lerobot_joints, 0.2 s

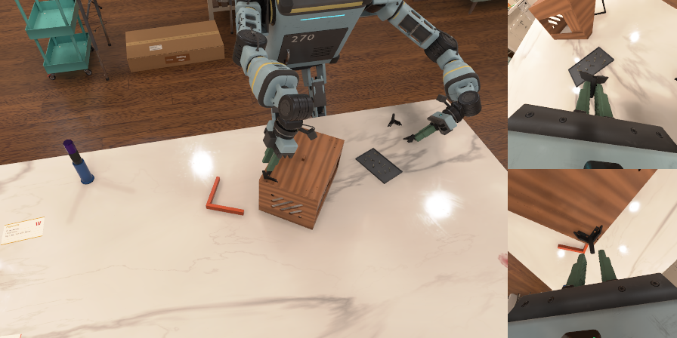R joints 125 17 -105 35 -95 93 -82, 700 -326 230, 5 -34 -94, 99 16 0, 23. L joints 70 50 -46 73 121 -69 59, 568 272 87, 13 -85 -51, -81 20 -55, 10. Torso joints 407. Base. Camera 1422 -511 1082, -63 12 -76, 20 98 -1
{"right_j1.pos": 125.3, "right_j2.pos": 16.6, "right_j3.pos": -105.3, "right_j4.pos": 35.3, "right_j5.pos": -94.7, "right_j6.pos": 92.6, "right_j7.pos": -81.8, "right_grip.pos": 21, "left_j1.pos": 70.1, "left_j2.pos": 50.1, "left_j3.pos": -46.2, "left_j4.pos": 73.5, "left_j5.pos": 120.8, "left_j6.pos": -69.3, "left_j7.pos": 58.6, "left_grip.pos": 9, "t1.pos": 406.9, "forward.pos": 0.0, "left.pos": 0.0, "turn_left.pos": 0.0}

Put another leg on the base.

{"right_j1.pos": 125.3, "right_j2.pos": 16.7, "right_j3.pos": -105.3, "right_j4.pos": 35.4, "right_j5.pos": -94.7, "right_j6.pos": 92.6, "right_j7.pos": -81.8, "right_grip.pos": 21, "left_j1.pos": 69.0, "left_j2.pos": 47.7, "left_j3.pos": -43.7, "left_j4.pos": 77.7, "left_j5.pos": 119.2, "left_j6.pos": -67.1, "left_j7.pos": 47.7, "left_grip.pos": 6, "t1.pos": 406.9, "forward.pos": 0.1, "left.pos": -0.1, "turn_left.pos": 0.0}
